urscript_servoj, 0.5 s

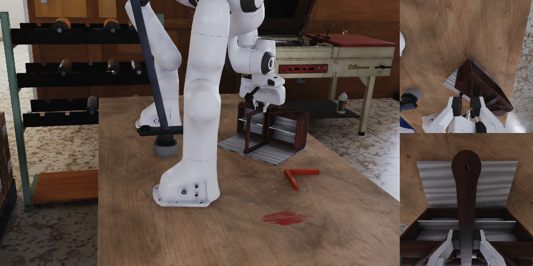R joints -10 5 56 140 -8 37 15, 395 -12 180, 1 0 -100, -60 80 -1, 17. L joints -1 -32 20 154 14 56 -90, 408 236 300, 2 -2 -100, 99 -15 2, 17. Camera -231 -1581 674, 22 91 -34, 98 -22 3
servoj([-0.1799, 0.0945, 0.9771, 2.4459, -0.1470, 0.6465, 0.2691]) # right
rq_move(200) # right
servoj([-0.0137, -0.5631, 0.3413, 2.6840, 0.2364, 0.9808, -1.5753]) # left
rq_move(202) # left

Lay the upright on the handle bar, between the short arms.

servoj([-0.1703, 0.1194, 0.9636, 2.4489, -0.1833, 0.6296, 0.2948]) # right
rq_move(254) # right
